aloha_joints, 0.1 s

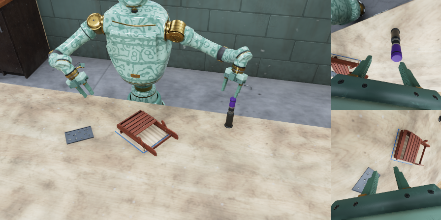R joints 54 44 -39 110 122 -112 87, 460 -168 211, 0 50 -87, 1 87 50, 41. L joints -18 56 58 104 132 -139 12, 306 578 229, 27 -19 -95, 51 86 -2, 71. Torso joints 314. Base. Camera 1659 533 1214, -74 -17 -65, -22 98 0
[-0.307, 0.979, 1.018, 1.812, 2.310, -2.430, 0.208, 0.65, 0.941, 0.772, -0.676, 1.916, 2.124, -1.948, 1.526, 0.37, 0.314, 0.000, 0.000, 0.000]

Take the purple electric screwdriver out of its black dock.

[-0.301, 0.937, 1.043, 1.763, 2.235, -2.405, 0.092, 0.65, 0.944, 0.773, -0.677, 1.918, 2.126, -1.949, 1.529, 0.37, 0.313, 0.000, 0.000, 0.000]
